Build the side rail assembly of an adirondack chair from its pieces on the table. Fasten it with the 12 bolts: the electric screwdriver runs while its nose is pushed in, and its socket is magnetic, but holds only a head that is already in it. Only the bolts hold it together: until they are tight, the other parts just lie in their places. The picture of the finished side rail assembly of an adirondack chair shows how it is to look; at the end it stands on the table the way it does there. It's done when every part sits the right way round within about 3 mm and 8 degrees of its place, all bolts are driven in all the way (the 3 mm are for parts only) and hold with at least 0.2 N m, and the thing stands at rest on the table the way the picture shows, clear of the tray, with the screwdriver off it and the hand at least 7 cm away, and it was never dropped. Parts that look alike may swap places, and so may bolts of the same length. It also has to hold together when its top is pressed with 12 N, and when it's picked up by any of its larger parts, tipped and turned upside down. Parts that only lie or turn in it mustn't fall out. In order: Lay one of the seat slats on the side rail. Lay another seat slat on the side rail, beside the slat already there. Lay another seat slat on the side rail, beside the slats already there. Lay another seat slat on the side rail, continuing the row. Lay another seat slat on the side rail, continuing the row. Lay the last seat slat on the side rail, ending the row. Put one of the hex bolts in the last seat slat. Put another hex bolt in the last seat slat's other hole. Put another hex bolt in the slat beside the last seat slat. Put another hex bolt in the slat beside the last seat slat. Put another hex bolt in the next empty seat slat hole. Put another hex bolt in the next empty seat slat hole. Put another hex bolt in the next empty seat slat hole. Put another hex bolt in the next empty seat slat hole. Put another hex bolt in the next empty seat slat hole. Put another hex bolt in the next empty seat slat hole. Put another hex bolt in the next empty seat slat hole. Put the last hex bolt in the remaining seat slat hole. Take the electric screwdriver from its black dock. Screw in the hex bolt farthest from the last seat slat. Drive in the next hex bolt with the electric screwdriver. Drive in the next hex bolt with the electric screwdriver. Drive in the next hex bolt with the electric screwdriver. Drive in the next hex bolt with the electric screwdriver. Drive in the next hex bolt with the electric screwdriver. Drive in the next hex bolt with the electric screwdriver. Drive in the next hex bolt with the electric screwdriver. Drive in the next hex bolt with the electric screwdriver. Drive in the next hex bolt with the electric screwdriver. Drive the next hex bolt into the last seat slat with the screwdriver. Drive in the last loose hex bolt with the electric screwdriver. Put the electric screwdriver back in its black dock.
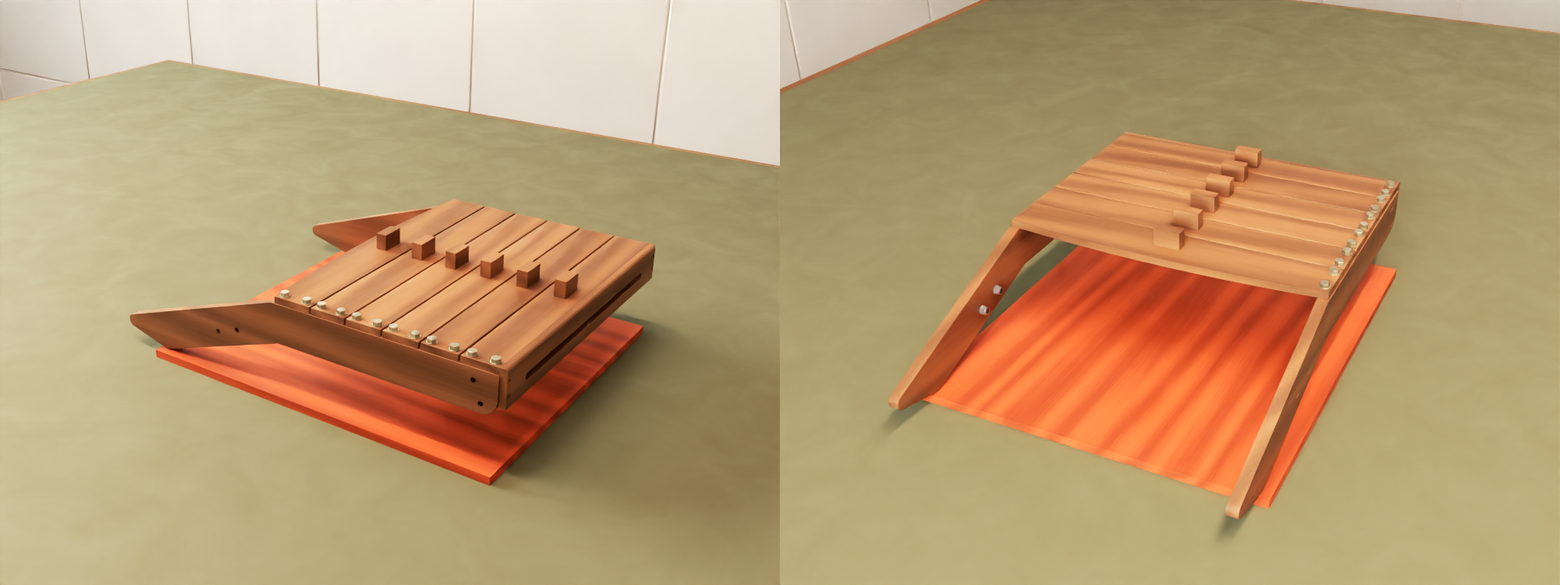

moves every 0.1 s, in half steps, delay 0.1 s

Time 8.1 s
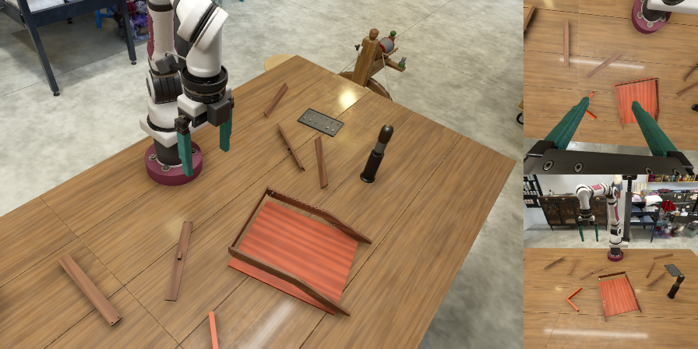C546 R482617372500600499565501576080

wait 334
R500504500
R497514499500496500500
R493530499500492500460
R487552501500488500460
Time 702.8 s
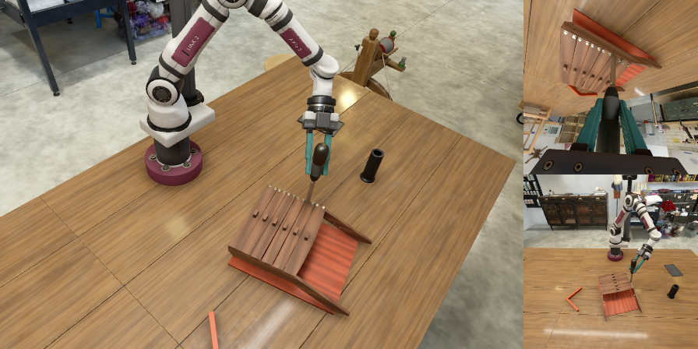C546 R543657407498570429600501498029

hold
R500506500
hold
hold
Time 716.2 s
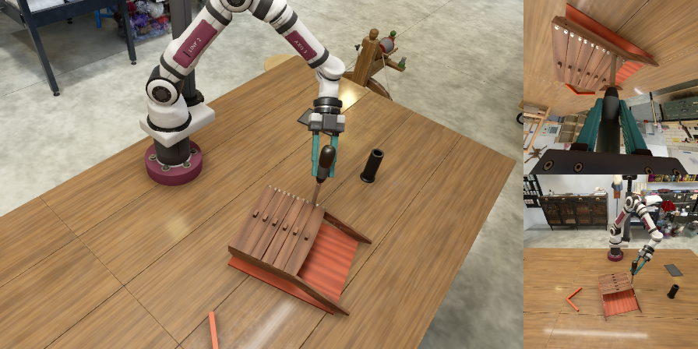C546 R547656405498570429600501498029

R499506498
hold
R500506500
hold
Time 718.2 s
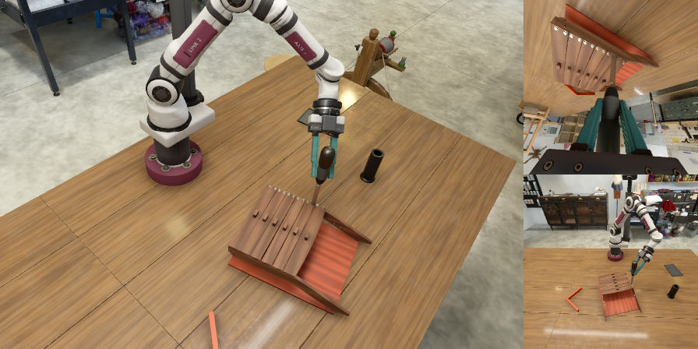C546 R547657405498570429600501499029

hold
hold
hold
R499506498
hold
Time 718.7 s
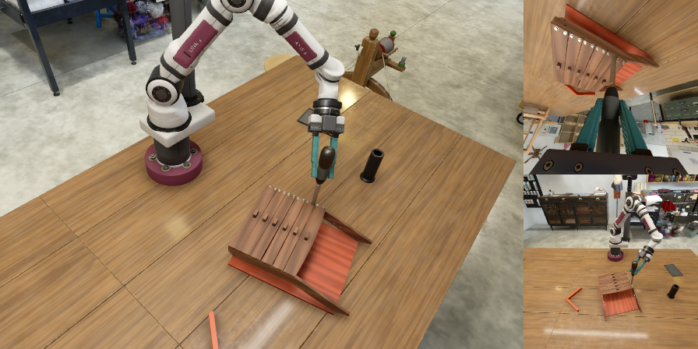C546 R547657405498570429600501499029

hold
hold
hold
hold
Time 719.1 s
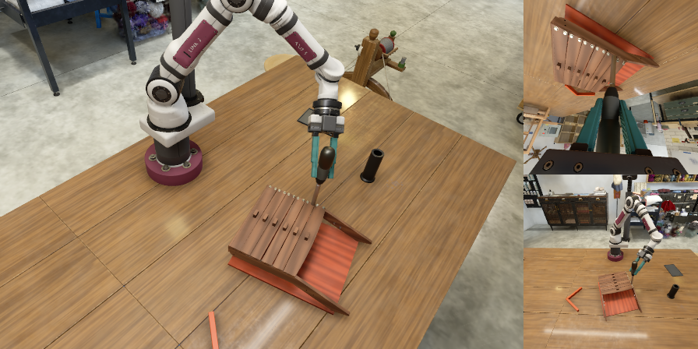C546 R547657405498570429600501499029

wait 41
R500504500
R500502500
R499500498
R499500498
hold
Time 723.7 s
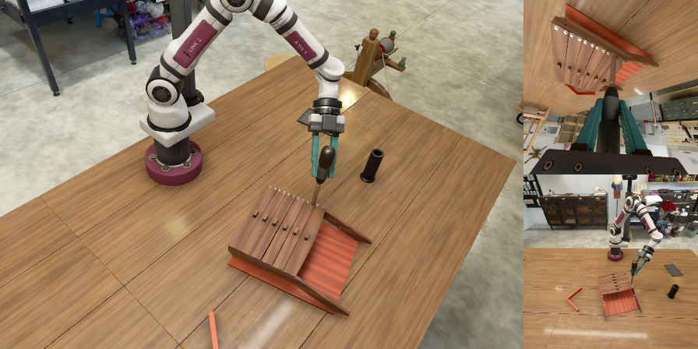C546 R547657405498570429600501498029

R500504500
R500506500
R500508500
R500510500
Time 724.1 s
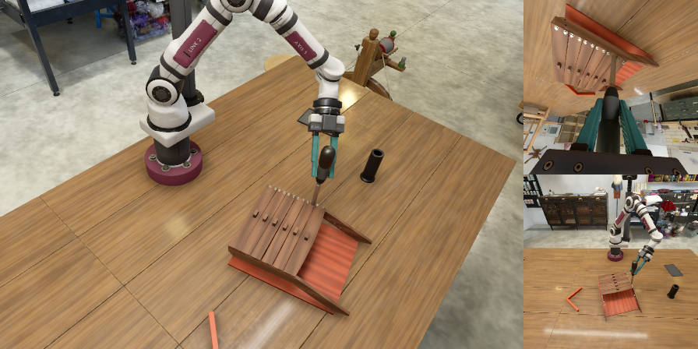C546 R547657405498570429600501499029

hold
hold
hold
hold
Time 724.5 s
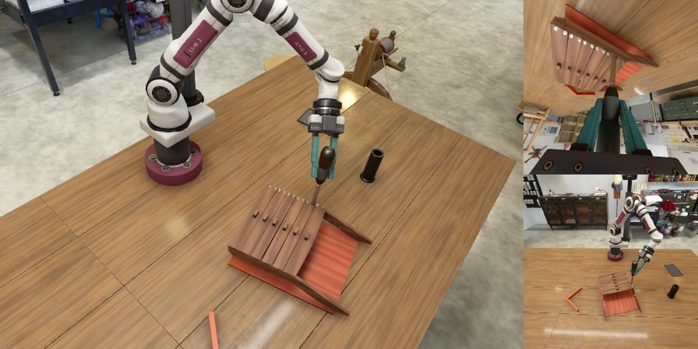C546 R547657405498570428600501499029

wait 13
R499500503498500501500
R498496505496500500500
R499498507495502498500
R500500512491502500500
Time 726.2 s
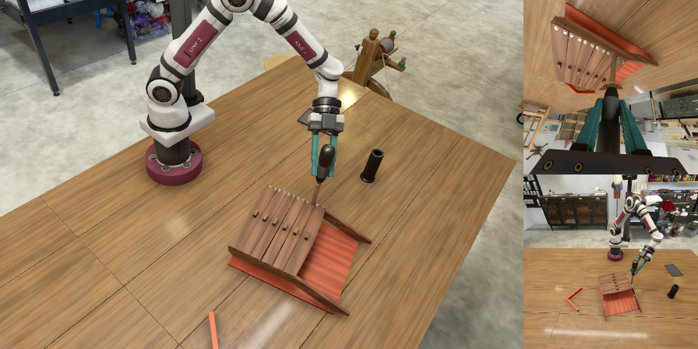C546 R547656406498568427600501498029

R500500516488500500500
R500502516487500501500
R501502518487500501500
R499502519484500500500
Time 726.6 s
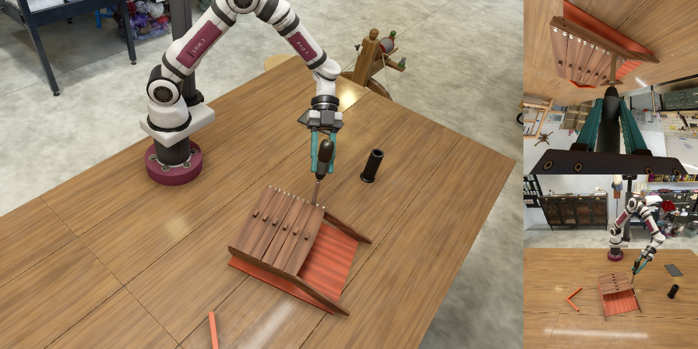C546 R547656408498561421600501498029

R501504518485500502500
R501504518485500502500
R499504519484500500500
R499506519486500499500
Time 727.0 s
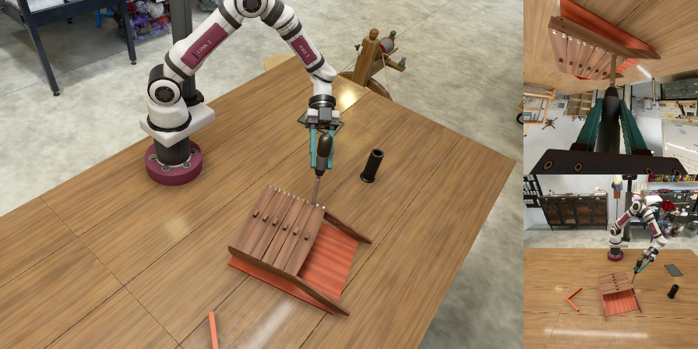C546 R547657413498548412600501498029

R500506516487500501500
R502506515488500500500
R500504512491502500500
R500502509493500499500
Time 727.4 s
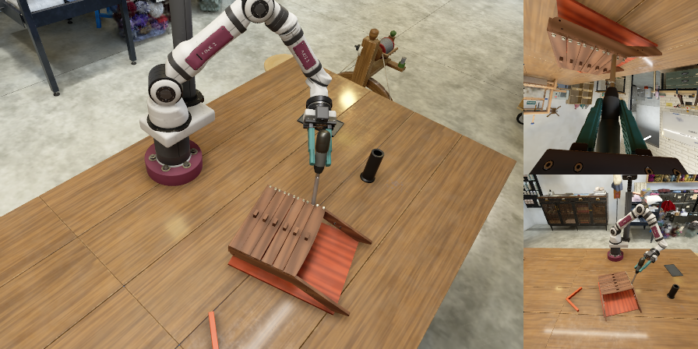C546 R547658416498536407600501498029

R500498504496500500500
R500492500
R500484496503500501500
R500480488509500500500
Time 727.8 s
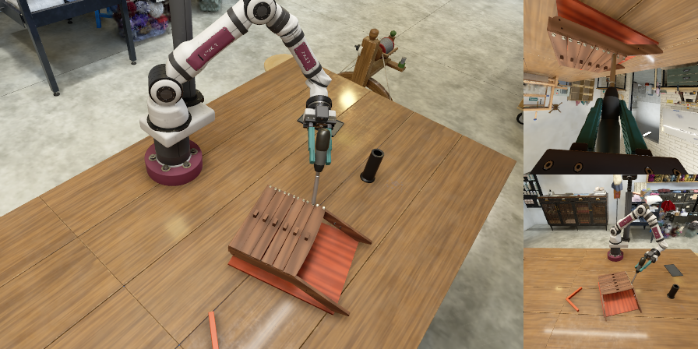C546 R547657417498534406600501498029

R503482480518500499500
R506484469528500500500
R508484457539500501500
R509482451545500498500
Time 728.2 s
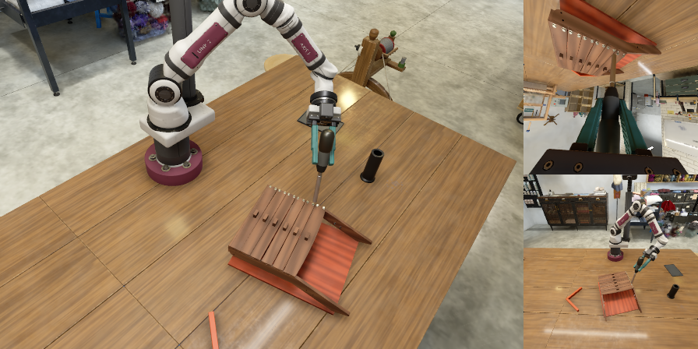C546 R548653411497550413600502498029

R510484460537500497500
R509490474524500498500
R504494486511500499500
hold
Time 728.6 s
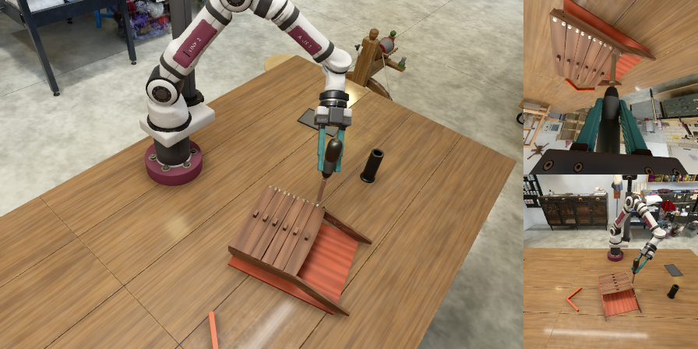C546 R549651404498569428600501497029

hold
hold
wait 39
R500500500
R500502500
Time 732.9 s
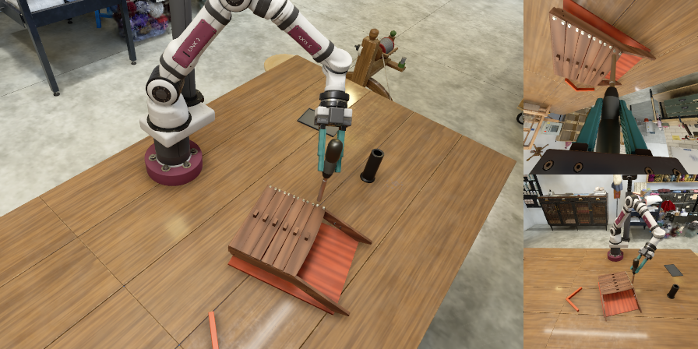C546 R549650403498569428600501498029

R500506500
R500508500
R500510500
R500510500
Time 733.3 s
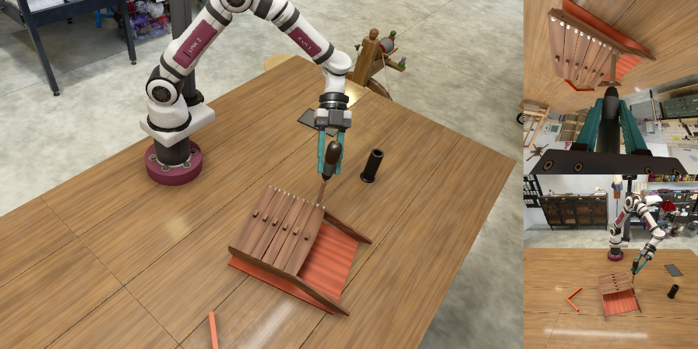C546 R549652403498569428600501498029

R500510500
R500508500
R500506500
R500504500
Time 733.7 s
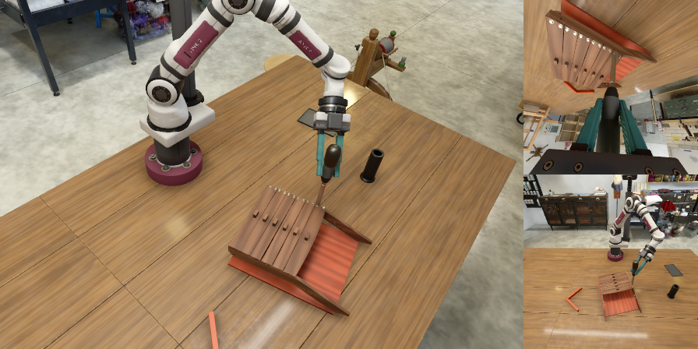C546 R549654403498569428600501498029

R500502500
R501502502
R502504503
hold
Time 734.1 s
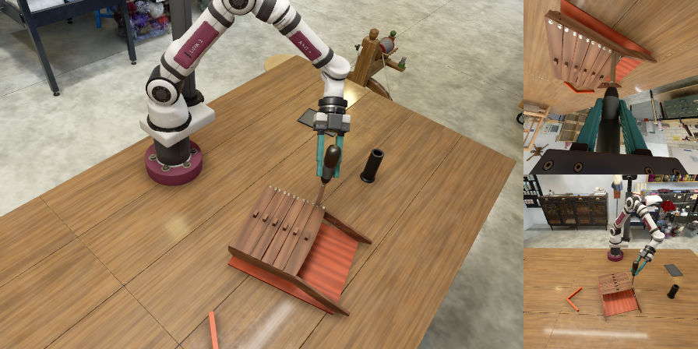C546 R549655403498569428600501498029

R501504502
R500506500
R500508500
hold
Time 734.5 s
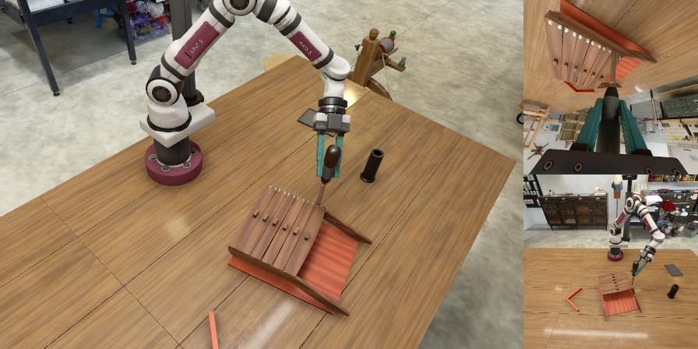C546 R549655404497569427600501498029

R501506502
R500506500
R500506500
R500506500
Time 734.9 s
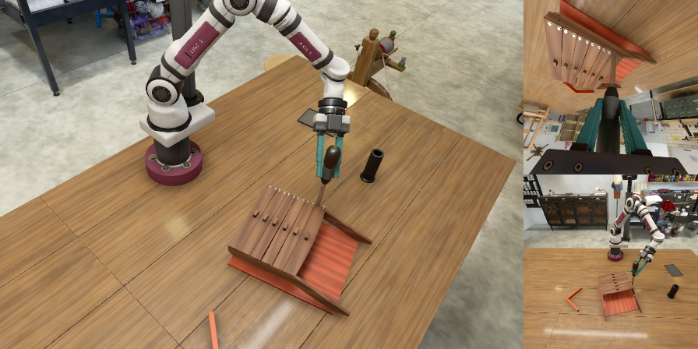C546 R550656404498569428600501498029

hold
R500506500
hold
R500506500
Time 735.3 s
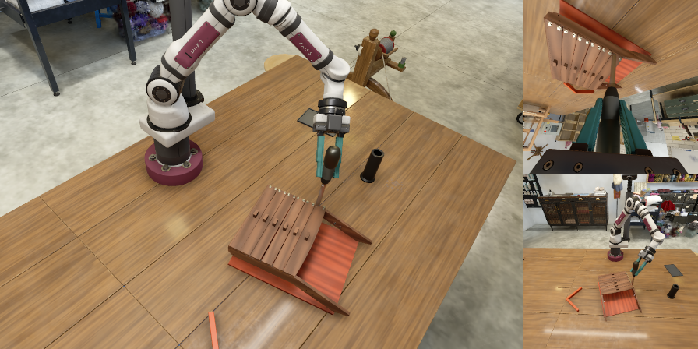C546 R550656404498569427600501498029

hold
R500506500
R500508500
hold
